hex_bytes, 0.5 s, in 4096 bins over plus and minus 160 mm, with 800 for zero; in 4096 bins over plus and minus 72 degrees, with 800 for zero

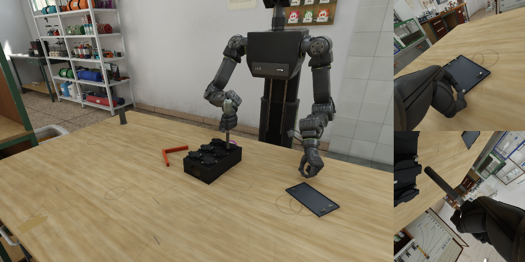R 66 364 814, -77 11 -63, 64 18 -75, 0, tips 30 53 86, 17 30 59, 4 27 63, -7 23 59, -18 23 58. L 383 551 736, -33 94 -8, -21 1 98, 0, tips 15 -33 90, 16 -46 91, 6 -37 57, -8 -35 51, -18 -34 46. Base. Camera 577, -2 42 91, 100 5 0

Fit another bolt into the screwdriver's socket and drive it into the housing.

7FB7FF7FD7FD8067FBFFF80080080080080080080C7F47EB800800800800800800633BA076B8068007E1FFF800800800800800800800800800800800800800800800800800800
